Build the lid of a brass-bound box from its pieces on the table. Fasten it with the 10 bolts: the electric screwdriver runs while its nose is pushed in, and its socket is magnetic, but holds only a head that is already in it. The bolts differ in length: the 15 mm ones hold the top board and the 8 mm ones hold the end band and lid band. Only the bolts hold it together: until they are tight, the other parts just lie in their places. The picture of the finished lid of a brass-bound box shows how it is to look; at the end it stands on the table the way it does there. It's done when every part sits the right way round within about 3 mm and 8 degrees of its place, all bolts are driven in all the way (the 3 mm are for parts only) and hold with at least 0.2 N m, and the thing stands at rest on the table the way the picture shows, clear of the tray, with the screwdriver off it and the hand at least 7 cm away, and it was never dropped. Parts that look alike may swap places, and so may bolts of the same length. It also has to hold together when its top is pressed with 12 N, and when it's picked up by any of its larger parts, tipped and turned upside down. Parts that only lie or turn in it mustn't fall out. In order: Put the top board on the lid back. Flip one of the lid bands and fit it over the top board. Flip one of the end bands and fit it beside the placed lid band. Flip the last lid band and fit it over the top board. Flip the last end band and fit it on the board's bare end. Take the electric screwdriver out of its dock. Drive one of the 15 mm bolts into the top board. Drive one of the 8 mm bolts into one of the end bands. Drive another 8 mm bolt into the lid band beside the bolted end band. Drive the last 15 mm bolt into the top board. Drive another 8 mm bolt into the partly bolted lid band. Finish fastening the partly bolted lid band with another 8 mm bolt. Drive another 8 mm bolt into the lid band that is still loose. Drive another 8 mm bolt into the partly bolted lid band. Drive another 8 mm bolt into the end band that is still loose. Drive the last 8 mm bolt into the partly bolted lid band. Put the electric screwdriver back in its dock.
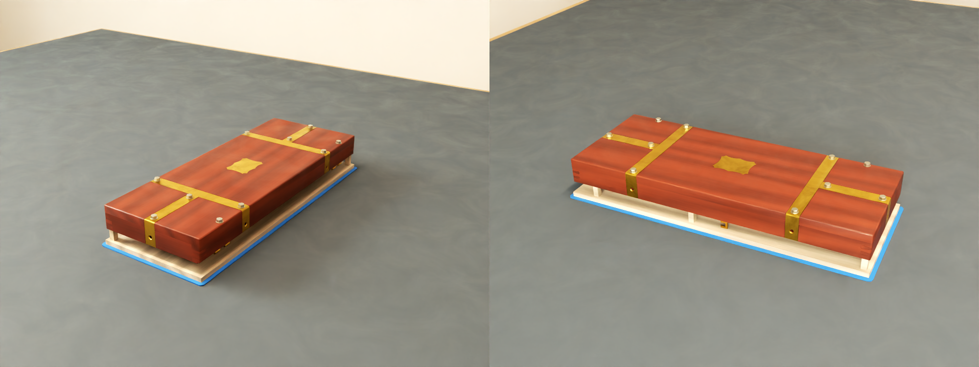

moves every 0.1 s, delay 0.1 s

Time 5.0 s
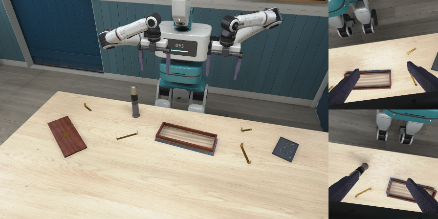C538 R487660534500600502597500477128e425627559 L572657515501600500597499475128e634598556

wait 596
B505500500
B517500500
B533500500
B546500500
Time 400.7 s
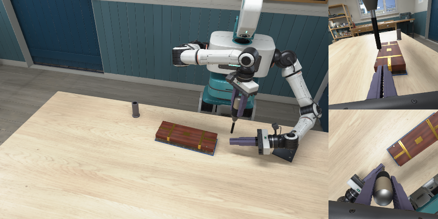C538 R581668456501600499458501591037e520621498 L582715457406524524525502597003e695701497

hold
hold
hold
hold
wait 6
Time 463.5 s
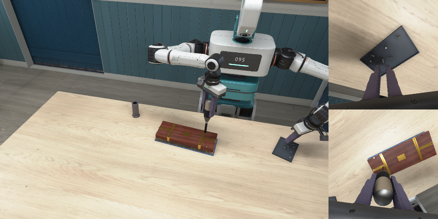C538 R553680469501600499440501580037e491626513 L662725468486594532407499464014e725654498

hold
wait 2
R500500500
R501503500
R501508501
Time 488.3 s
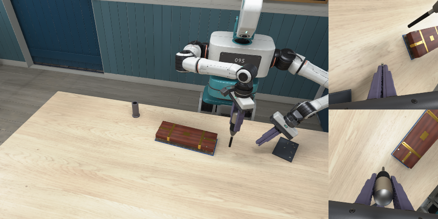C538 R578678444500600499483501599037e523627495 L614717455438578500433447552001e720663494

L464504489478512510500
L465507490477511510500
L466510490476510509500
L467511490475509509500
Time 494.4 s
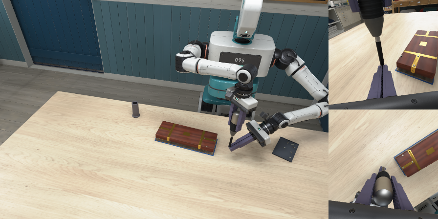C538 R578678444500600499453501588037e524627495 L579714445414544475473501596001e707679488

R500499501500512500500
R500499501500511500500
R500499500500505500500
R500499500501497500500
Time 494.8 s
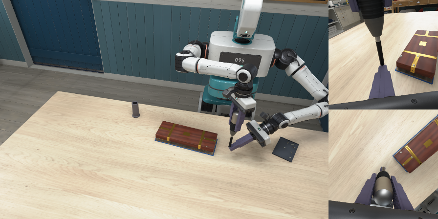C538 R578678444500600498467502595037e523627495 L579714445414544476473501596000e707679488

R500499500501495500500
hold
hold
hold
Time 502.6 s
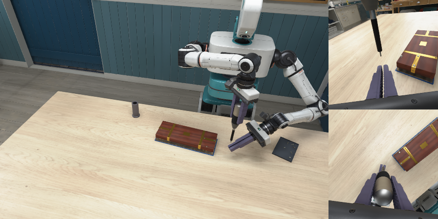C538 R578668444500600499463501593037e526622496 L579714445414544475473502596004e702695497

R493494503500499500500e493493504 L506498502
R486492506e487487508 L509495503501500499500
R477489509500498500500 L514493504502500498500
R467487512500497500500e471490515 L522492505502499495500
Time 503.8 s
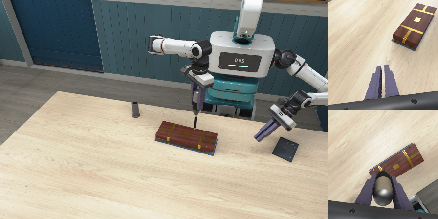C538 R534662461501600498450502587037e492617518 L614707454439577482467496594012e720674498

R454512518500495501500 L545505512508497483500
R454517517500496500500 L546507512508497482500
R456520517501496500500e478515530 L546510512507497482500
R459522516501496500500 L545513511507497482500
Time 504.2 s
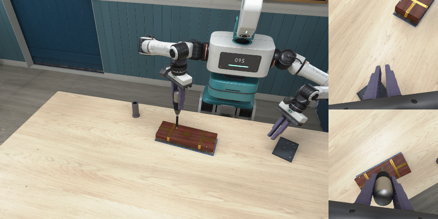C538 R514669468501600498444502583037e479624531 L633709459461592489461495592012e724667500

R465520513500496501500 L545516511507497482505
R473518511500497501500 L543518511507496482500
R481513507501498500500 L539519509506497484500
R489507504 L532520507504498487497
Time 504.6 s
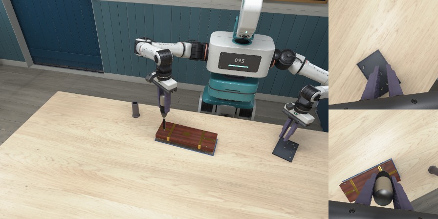C538 R500678474500600499440501580037e472630542 L652716464487599497455497589017e726664502

R495503502 L523519506503498490500
L515516504502498493500
L509512502501499496500
L503508501
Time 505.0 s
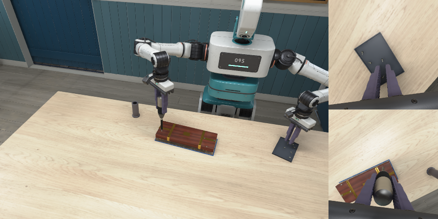C538 R497680475501600499440501580037e471631543 L661724466499600501452499588014e726664503

L501505500
hold
hold
hold
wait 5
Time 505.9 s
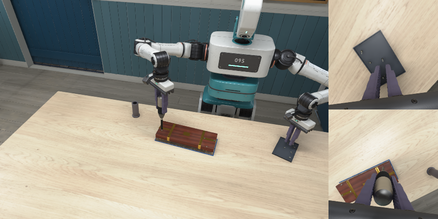C538 R497679475501600499440501580037e471631543 L661726466500600501452499588014e726665503

hold
hold
hold
hold
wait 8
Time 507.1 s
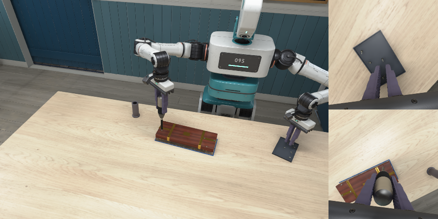C538 R497679475501600499440501580037e471631543 L661726466500600501452499588014e726665503

hold
hold
hold
hold
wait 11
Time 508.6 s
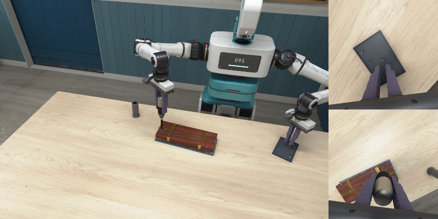C538 R497679475501600499440501580037e471631543 L661726466500600501452499588014e726665503

hold
hold
hold
hold
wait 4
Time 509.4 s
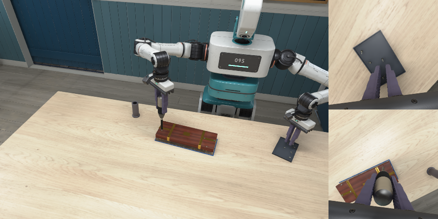C538 R497679475501600499440501580037e471631543 L661726466500600501452499588014e726665503

hold
hold
hold
hold
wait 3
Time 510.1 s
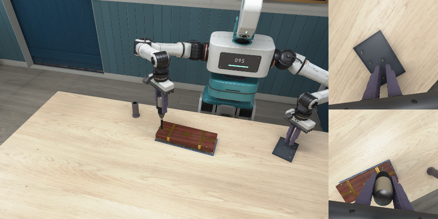C538 R497679475501600499440501580037e471631543 L661726466500600501452499588014e726665503

hold
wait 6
R500500500
R500502500
R500506500
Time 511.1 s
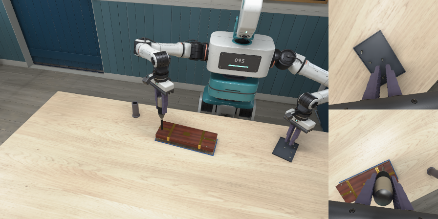C538 R497680475501600499440501580037e471631543 L661726466500600501452499588014e726665503

R501511500
R501513501
R500512501
R500509500
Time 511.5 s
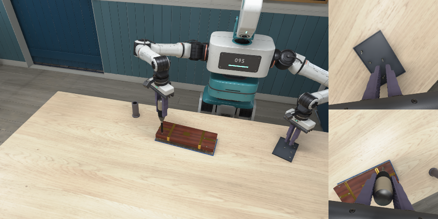C538 R498685475501600499440501580037e471633544 L661726466500600501452499588014e726665503

R500505500
R500503500
hold
R500501500
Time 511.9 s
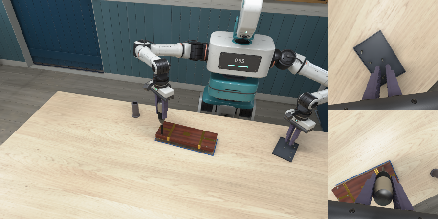C538 R498688475501600499440501580037e471634544 L661726466500600501452499588014e726665503

hold
hold
hold
hold
Re499514498
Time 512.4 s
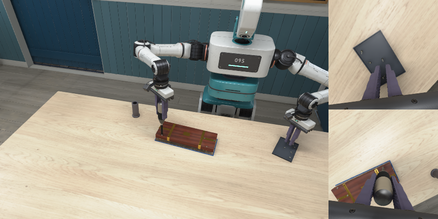C538 R498688475501600499440501580037e471635544 L661726466500600501452499588014e726665503

hold
R500500500
R500500500
R501502500
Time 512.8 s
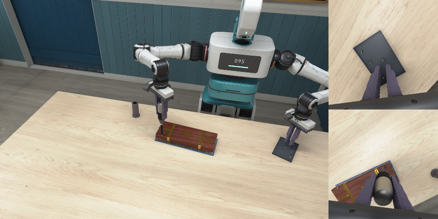C538 R498688475501600499440501580037e470638543 L661725466500600501452499588014e726665503

R500503500
R500504501
R500505500
R500506500
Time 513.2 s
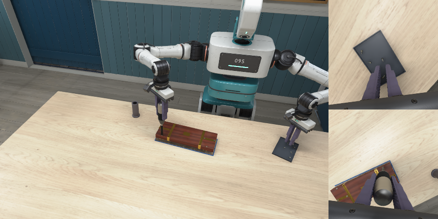C538 R498689475500600499440501580037e470639544 L661725466500600501452499588014e726665503

R500505500
R500505500
hold
hold
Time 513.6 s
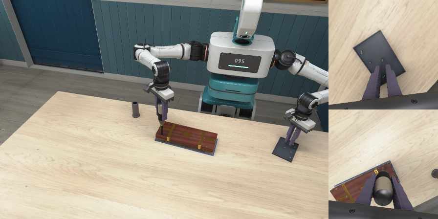C538 R498690475500600499440501580037e470639543 L661726466500600501452499588014e726665503

hold
hold
hold
hold
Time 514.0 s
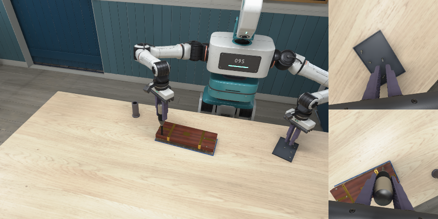C538 R498690475500600499440501580037e470639543 L661726466500600501452499588014e726665503

hold
R500505500
hold
hold
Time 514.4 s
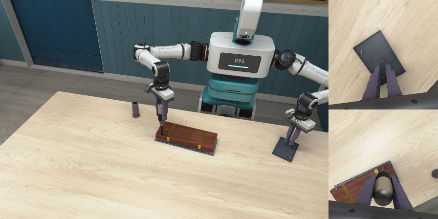C538 R498690475500600499440501580037e470639543 L661726466500600501452499588014e726665503

hold
hold
hold
hold
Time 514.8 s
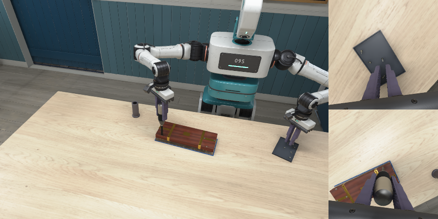C538 R498690475500600499440501580037e470639543 L661725466500600501452499588014e726665503

hold
hold
hold
R500505500
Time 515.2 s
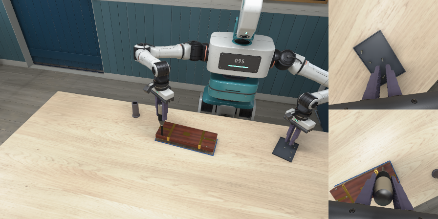C538 R498690475500600499440501580037e470639543 L661725466500600501452499588014e726665503

hold
hold
hold
hold
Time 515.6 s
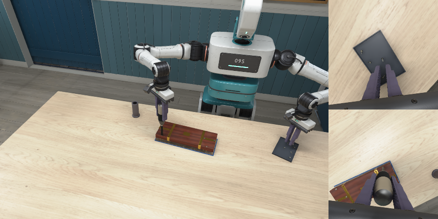C538 R498691475500600499440501580037e470639543 L661725466500600501452499588014e726665503

hold
hold
hold
hold
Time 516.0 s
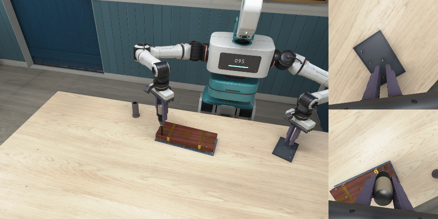C538 R498691475500600499440501580037e470639543 L661725466500600501452499588014e726665503

R500505500
hold
hold
hold
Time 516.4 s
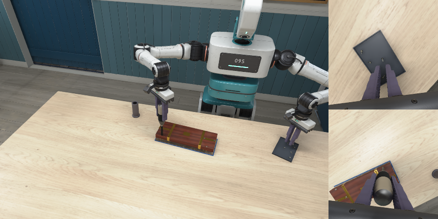C538 R498691475500600499440501580037e470639543 L661725466500600501452499588014e726665503

hold
hold
hold
hold
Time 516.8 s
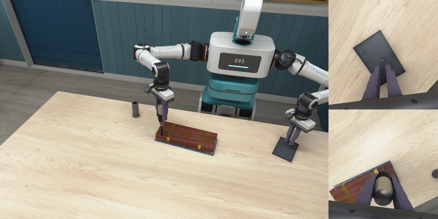C538 R498691475500600499440501580037e470639543 L661725466500600501452499588014e726665503

hold
R500505500
hold
hold
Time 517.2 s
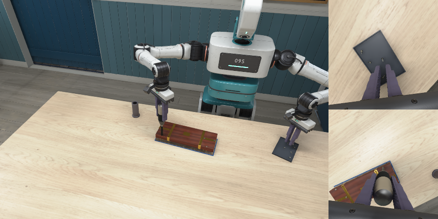C538 R498691475500600499440501580037e470639543 L661725466500600501452499588014e726665503

hold
hold
hold
hold
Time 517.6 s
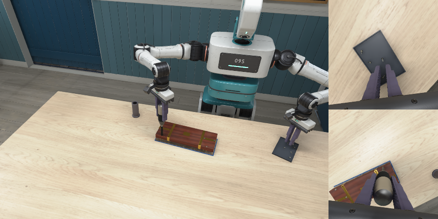C538 R498691475500600499440501580037e470639543 L661725466500600501452499588014e726665503

hold
R500505500
hold
hold
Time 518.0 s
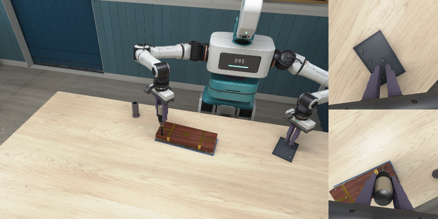C538 R498691475500600499440501580037e470639543 L661725466500600501452499588014e726665503

hold
hold
hold
L499500500
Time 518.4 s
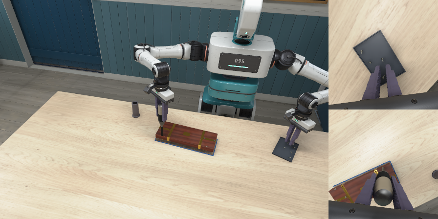C538 R498691475500600499439501580037e470639543 L661725466500600501452499588014e726665503

hold
hold
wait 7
Re505563486
hold
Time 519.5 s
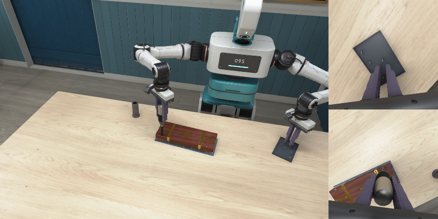C538 R498691475500600499440501580037e470639543 L661725466500600501452499588014e726665503

hold
hold
hold
hold
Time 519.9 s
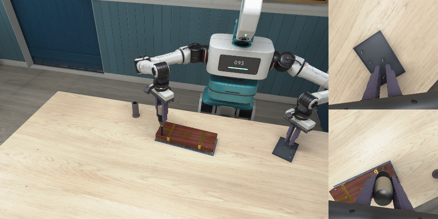C538 R498691475501600499440501580037e471655539 L661725466500600501452499588014e726667502

hold
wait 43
L500500500500500500503
R499503500 L499502499
R499501500 L498505499500501500496
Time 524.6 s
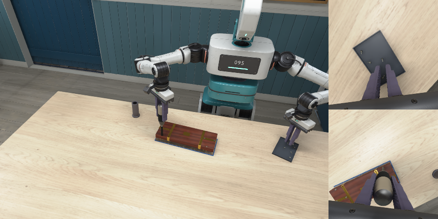C538 R498692475501600499440501580037e471655539 L661725466500600501452499588014e726667503

R500496500 L497509498
R500491500 L497511498500502500495
R500485500 L497512499
R500478500 L499511499
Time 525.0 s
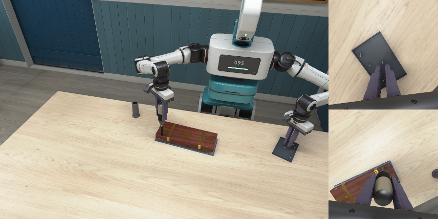C538 R498690475501600499440501580037e472654539 L660729465500600501454499589008e725669502

R501477500 L500509500
R500478500 L500507500
R500483500 L500504500
R500488500 L500502500500500501491
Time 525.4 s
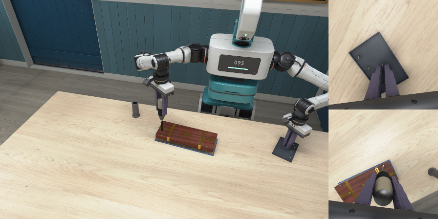C538 R498681475501600499440501580037e472648538 L660733465500600501454499589008e725670502

hold
R500497500
hold
hold
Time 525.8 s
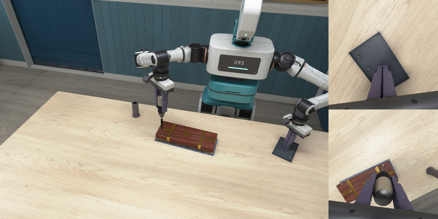C538 R498678475501600499440501580037e472645538 L660733465499600501454499589001e725670502

hold
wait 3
Re499496502 Le498507500
hold
hold
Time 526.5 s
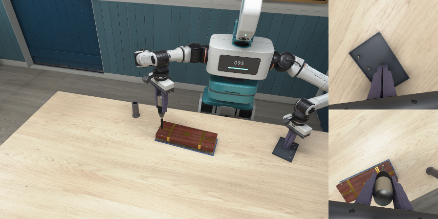C538 R497678475501600499440501580037e472644538 L660733465499600501454499589001e725671503

hold
hold
hold
hold
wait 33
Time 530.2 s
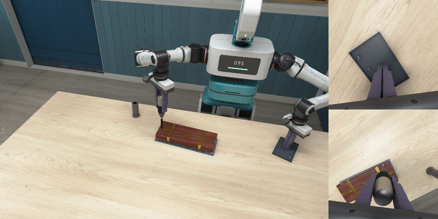C538 R497678475501600499440501580037e472644538 L660733465499600501454499589001e725672503

hold
hold
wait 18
R502498501
R504497502 L500499501
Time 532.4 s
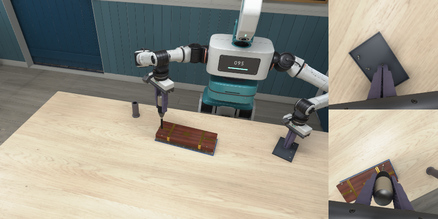C538 R498678475501600499440501580037e472644538 L660733465499600501454499589001e725672503

R509494503 L499495501
R518490506e501492499 L497491501500501501500
R527487509e502485499 L492487502500502503500
R535485513e503479500 L485484505500502506500
